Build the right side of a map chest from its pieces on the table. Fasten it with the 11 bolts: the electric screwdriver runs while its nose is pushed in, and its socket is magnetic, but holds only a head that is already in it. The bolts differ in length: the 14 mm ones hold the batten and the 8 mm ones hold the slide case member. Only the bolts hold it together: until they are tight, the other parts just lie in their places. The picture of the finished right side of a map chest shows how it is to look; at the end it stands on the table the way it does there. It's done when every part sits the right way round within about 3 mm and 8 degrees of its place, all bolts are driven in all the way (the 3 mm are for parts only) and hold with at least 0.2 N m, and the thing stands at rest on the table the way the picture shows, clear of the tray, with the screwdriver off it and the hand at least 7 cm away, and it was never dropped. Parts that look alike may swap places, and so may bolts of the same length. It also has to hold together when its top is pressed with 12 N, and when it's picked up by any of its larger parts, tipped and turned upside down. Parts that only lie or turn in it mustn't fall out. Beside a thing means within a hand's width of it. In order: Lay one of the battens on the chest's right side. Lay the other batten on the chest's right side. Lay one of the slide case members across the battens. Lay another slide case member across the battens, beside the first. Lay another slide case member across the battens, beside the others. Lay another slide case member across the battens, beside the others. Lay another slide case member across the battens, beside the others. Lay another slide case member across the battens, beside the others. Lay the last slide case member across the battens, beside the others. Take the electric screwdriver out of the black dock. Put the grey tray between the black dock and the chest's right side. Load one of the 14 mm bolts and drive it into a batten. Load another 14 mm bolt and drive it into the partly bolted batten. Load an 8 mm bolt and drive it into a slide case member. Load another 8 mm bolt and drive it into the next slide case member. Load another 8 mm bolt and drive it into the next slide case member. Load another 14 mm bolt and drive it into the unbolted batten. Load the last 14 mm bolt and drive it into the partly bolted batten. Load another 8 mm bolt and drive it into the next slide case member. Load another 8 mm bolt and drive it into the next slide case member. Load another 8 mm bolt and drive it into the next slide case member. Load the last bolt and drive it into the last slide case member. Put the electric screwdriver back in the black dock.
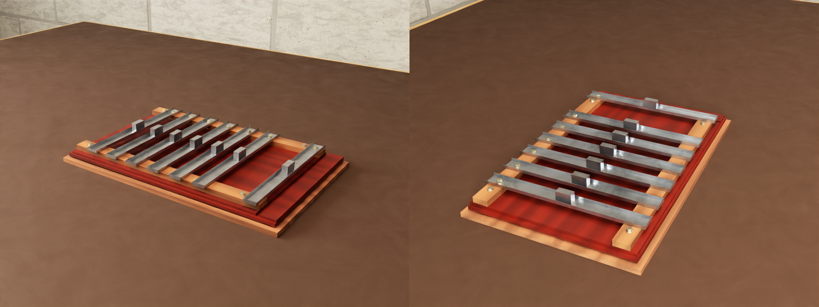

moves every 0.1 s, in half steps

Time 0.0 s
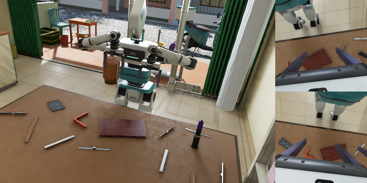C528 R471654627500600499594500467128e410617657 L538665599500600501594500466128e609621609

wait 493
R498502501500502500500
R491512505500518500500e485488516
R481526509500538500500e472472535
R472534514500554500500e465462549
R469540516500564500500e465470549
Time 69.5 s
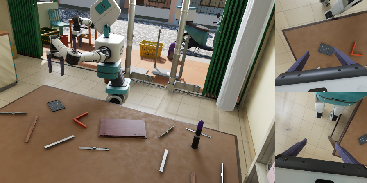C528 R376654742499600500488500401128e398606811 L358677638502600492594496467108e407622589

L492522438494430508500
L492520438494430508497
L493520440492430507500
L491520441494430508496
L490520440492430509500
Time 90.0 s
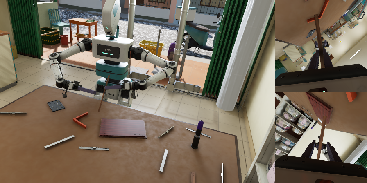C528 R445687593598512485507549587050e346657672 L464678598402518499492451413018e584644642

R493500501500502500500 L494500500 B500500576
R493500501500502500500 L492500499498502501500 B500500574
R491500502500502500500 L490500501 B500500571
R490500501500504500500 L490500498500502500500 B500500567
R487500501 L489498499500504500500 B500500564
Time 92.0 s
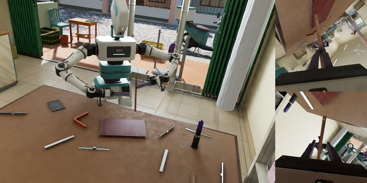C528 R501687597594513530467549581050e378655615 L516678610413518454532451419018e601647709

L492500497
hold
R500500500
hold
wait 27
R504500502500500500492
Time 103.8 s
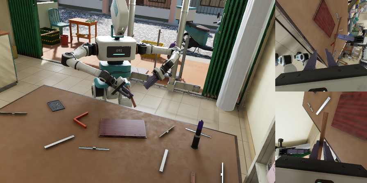C528 R509689592569568524434573483018e394630606 L536687630436569466451429450036e604636724

R493528482452458521500 L512524526488536452500
R493534482453454522500 L512524526489538454500
R493544482457452524500 L514524528492542457500
R491548481460450524500 L512522529495544457500
R491556481463448524500 L512520529497544457500
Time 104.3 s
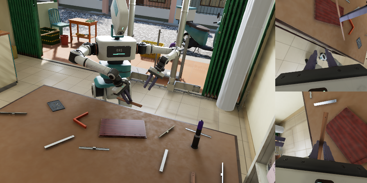C528 R507699588543589515443540429018e409625604 L540693638460589478412456483036e604633717

R491560481465446527500 L512520529501546459500
R491566484470446529500 L514518528504548462500e495484454
R491566484474446528500 L514518528505548464500
R491562484478446527500 L514516528508546467500
R493554485483450526500 L514516525509542471500
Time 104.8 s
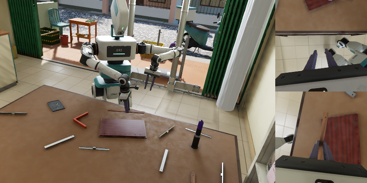C528 R504717583513599505483507402018e428629606 L543698645488599493404490525036e602630705

R495542488487460522500 L511512519509534477500
R498528491492472515500 L506508513507524483500
R498512494497486508500 L502504509505512493500
hold
R500500500 L500500500500500500500
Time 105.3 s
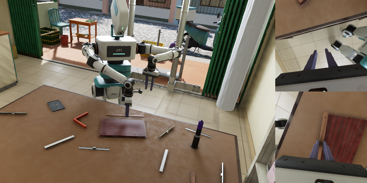C528 R503724581500600500505500400018e438632608 L545700648500600500410500543036e600630700

hold
hold
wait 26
R500502497
R499506490
R499514480
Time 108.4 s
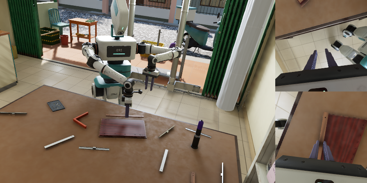C528 R503724580500600500505500400018e438633608 L545700648500600499410500543036e600630699

R499520474498498501500
R499522474
R500522482
R501518492
R500512497
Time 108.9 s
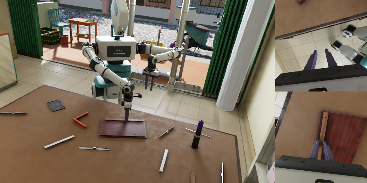C528 R503730575499600500506500400018e442638610 L545700648500600499410500543036e600630699

R502506499
R500508500
hold
hold
hold
L500500500
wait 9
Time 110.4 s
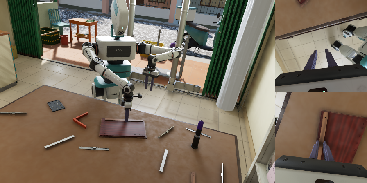C528 R503730575499600500506500400018e442638610 L545700649500600499410500543036e600630699

hold
R500506500500500500514
R500504500
hold
R500502500
hold
hold
R500500500
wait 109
R500498500
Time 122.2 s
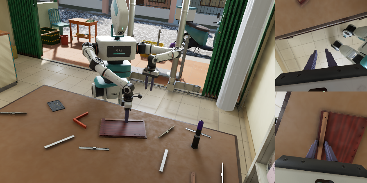C528 R503730575499600500506500400032e442638610 L545700648500600499410500543036e600630699

R500492500
R499480498
R499464498
R497456500
R498458501
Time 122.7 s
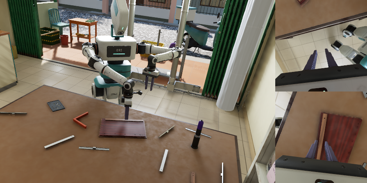C528 R503723575499600499506499400032e440634609 L545700648500600499410500543036e600630699

R501470502
R503484500
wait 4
R500500500
hold
R500498500 L500498500
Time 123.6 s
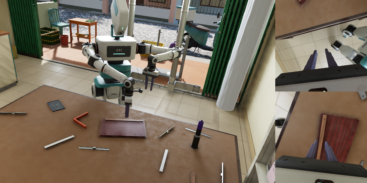C528 R503719575499600500506500400032e439632609 L545700648500600499410500543036e600630699

Re496508498 Le499512498
Le497522500
Le497524500
Le497522500
R500498500 L500498500
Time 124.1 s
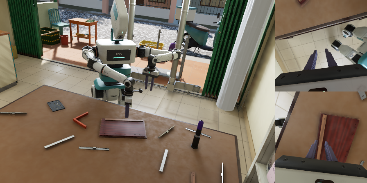C528 R503719575499600499506499400032e438636608 L545700648500600499410500543036e600635700

L500500500e496516498
R500502500 L500502500
hold
hold
hold
hold
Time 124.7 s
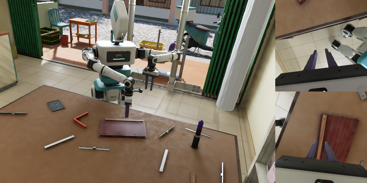C528 R503719575499600500506500400032e438637608 L545700648500600499410500543036e600637700

hold
R500500500
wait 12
R497498503500500500512
R476492515
R454482529500500500526
R439476540
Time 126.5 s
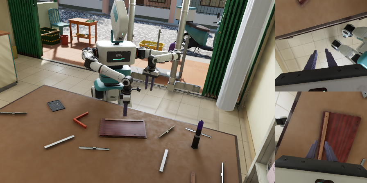C528 R498717578499600499506499400042e431634607 L545700648500600499410500543036e600637700

R435476544500500500524
R442480537
R457484527503500500500
R476492515
hold
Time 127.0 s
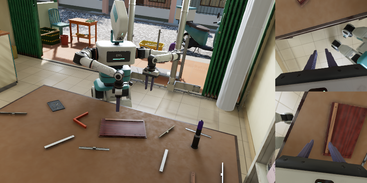C528 R485712586500600499506499400066e414628605 L545700648500600499410500543036e600637700

hold
hold
hold
hold
R503500500 L501500502 B500500505
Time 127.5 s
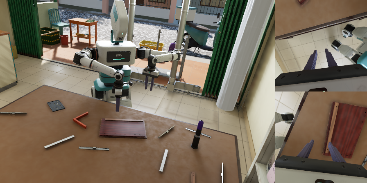C528 R485712586500600500506500400066e415628605 L545700649500600499410500543036e600637700

R510500502500498500500 L505500506500498500500 B500500514
R524500506500494500500 L513500515500494500500 B500500524
R535500507500492500500 L517500522500492500500 B500500534
R539500508500492500500 L518500527500492500500 B500500544
R537500513498492501500 L516500528500492500500 B500500553
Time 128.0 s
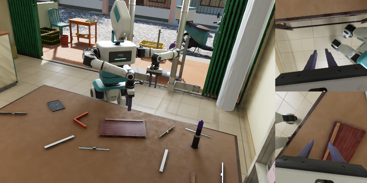C528 R508712592500600500524500403066e432629602 L556700664500600499403500526036e602638720

R535500512498492501500 L515500527500492500500 B500500560
R530500513500492500500 L513500524500492500500 B500500566
R525500513499494498500 L507500520500494500500 B500500571
R522500513499494498500 L506500519500494500500 B500500575
R516500510 L503500516 B500500578
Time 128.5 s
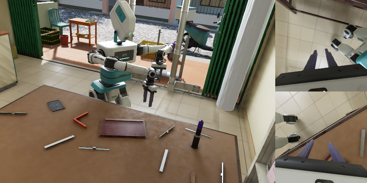C528 R545712613500600499554500416066e469630601 L567700697500600499400500493036e594639763

R512500508500496500500 L502500511503498500500 B500500579
R507500505 L500500506503498500500 B500500578
R501500502 L500500500 B500500575
R495500497 L499500496500500500500 B500500572
R492500491502504499500 L501500492500502500500 B500500567
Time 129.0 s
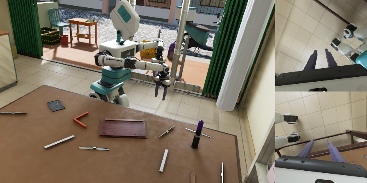C528 R571712641500600499577500436066e503630608 L567700727500600500407500464036e573639799

R491500487 L502500487500504500500 B500500561
R490500482500504500500 L501500483500506500500 B500500554
R487500476499506498500 L503500479500506500500 B500500546
R485500473500508500500 L506500476500506500500 B500500536
R482500468500508500500 L508500472500508500500 B500500526
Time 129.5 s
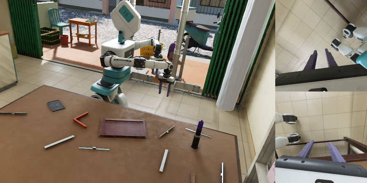C528 R579712655500600499584500446066e519630612 L565700740500600500412500453036e558638814

R483500465500508500500e479488473 L508500469500508500500 B500500516
R481500463500508500500 L508500469500508500500
R481500466500508500500 L506500471500508500500
R486500475500508500500 L506500476500506500500
R491498487 L502500487500504500500
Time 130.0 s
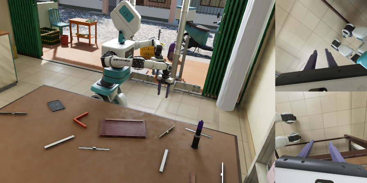C528 R576712648501600499581499441066e517628607 L566700734500600500410500457036e561638809

R496498495 L500500497
L502500499
hold
R500502500 L500500500
hold
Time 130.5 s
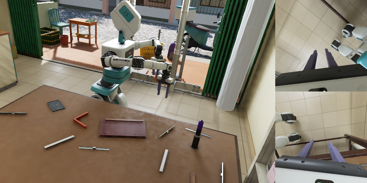C528 R576712648500600499581499441066e516628606 L566700734500600500409500458036e562638809

hold
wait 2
B504500500
B510500500
B517500500
B524500500
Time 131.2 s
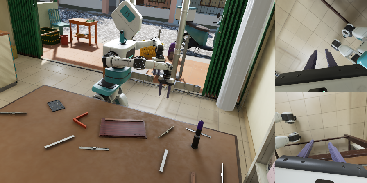C528 R579712647500600499581499441066e520628605 L570700733500600500409500458036e565638807

B531500501
B537500501
B543500501
B548500500
B553500500
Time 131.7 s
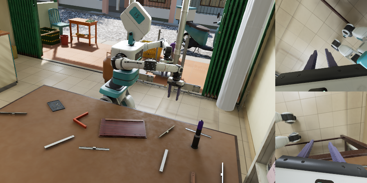C528 R599712640500600499581499441066e540628598 L590700725500600500410500457036e585638800

B558500501
R501500502 B562500501
B565500501
B567500501
B569500501
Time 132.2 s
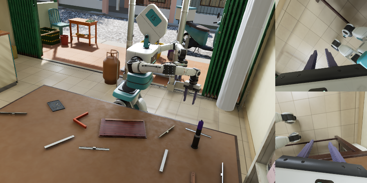C528 R632712629500600499581499441066e573628586 L622700714500600500410500457036e617638789

B571500501
B571500501
B571500501
B570500501
B569500501
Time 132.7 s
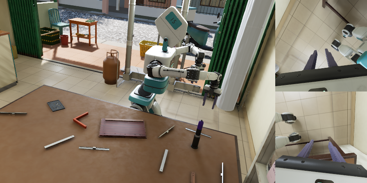C528 R669712616500600499581499442066e611628573 L659700701500600500410500457036e654638776

B567500501
B564500501
R499500498 B560500500
B556500500
B551500501
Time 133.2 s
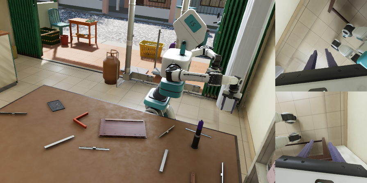C528 R702712604500600499581499442066e643628562 L692700690500600500410500456036e686638765

R501500502 B546500501
L498500501 B541500501
R497500500 B535500500
L500500500 B528500500
B521500500
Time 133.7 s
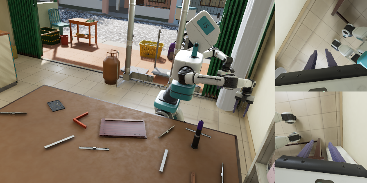C528 R722713597500600499582499442066e664628555 L712700683500600500410500456036e706638758

B515500500
R500498500 B508500500
B502500496
R492498491500502500500 L501498492500502500500 B499500483
R482500470500508500500 L503498473500508500500 B500500465
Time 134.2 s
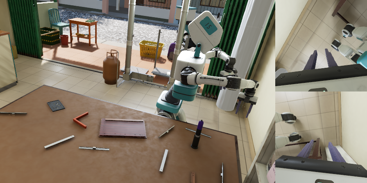C528 R724712593500600499580499440066e665628552 L716700679500600500409500459036e712638754

R472502453500512500500 L507500457500512500500 B500500450
R467502452500512500500 L506500452500512500500 B500500441
R471500467500510500500 L501500465500510500500 B500500440
R484498485 L498500483 B501500446
R503500503 L501500504499500498500 B501500458
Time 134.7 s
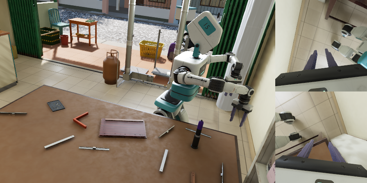C528 R700712564500600499559499419066e632627537 L717700648499600500401499487036e733637721

R523500520500494500500 L504500523499494498500 B500501474
R537498534500488500500 L506500540500488500500
R541498538498486501500 L504500547500488500500
R533502532498490501500 L503500537500490500500
R519502518500494500500 L500500518500494500500
